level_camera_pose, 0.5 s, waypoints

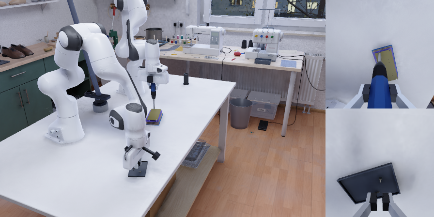R -131 782 1114, -1 100 0, -38 0 -92, 8. L -73 644 1725, -1 100 -2, 91 0 -42, 28. Camera 1587, -1 42 91, 100 2 0
R467696529499600500462500408008 L482661681499600498591500458028

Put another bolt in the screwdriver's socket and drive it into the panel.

R467696529499600500462500408009 L482662681499600499591500458000
